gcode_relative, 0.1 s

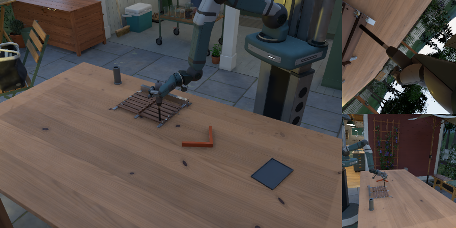R 679 -128 163, 68 -71 -16, 71 70 -11, 0, tips 35 62 103, 19 36 70, 5 35 70. Base. Camera 1239 1015 880, -43 -71 -55, -85 52 -1

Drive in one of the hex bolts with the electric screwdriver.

G4 P0
